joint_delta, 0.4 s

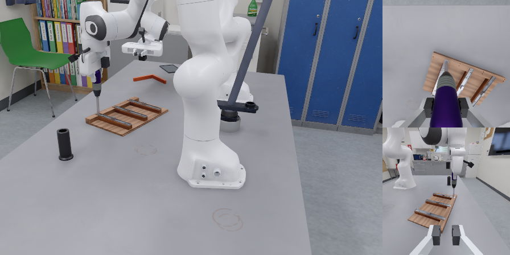R joints -35 16 20 140 71 87 25, 479 -269 201, 0 99 -11, 100 0 0, 16. L joints 16 11 15 128 -4 42 33, 531 87 188, 0 0 -100, 0 -100 0, 35. Camera -71 1325 632, 15 -89 -44, -98 -19 5

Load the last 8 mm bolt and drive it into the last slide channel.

L500508499499500502499465
